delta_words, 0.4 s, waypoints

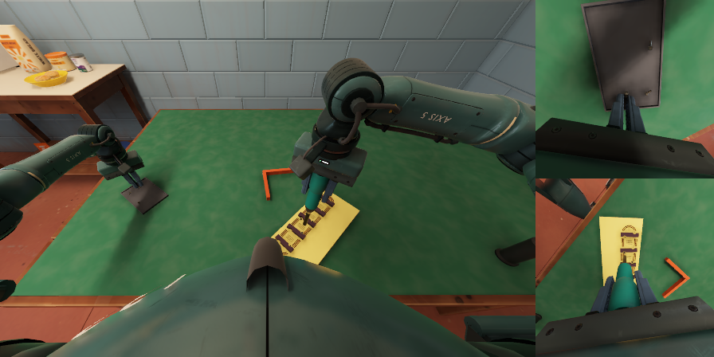R 103 302 235, -1 100 1, -86 -1 50, 35. L -481 501 428, 0 100 0, -81 0 -58, 6. Base. Head 0 48. Camera 516, 0 74 67, 100 0 0

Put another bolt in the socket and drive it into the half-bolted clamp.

R up 1 close 34 L down 2 tipaway 0 close 3 B500500500 E499500
